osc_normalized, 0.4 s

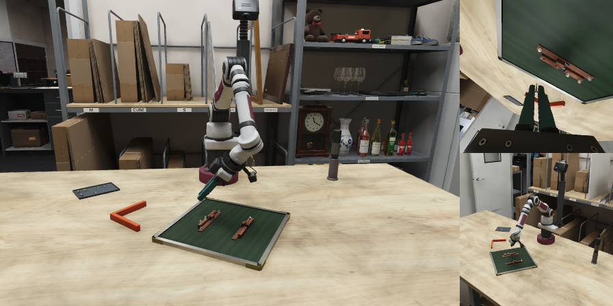R 360 -88 837, -34 -54 -77, 94 -22 -27, 6. Camera 1264 -126 1212, -96 13 -25, 13 99 2

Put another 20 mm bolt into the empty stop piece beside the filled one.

[0.048, 0.249, -0.103, -0.170, -0.306, -0.411, 1.00]
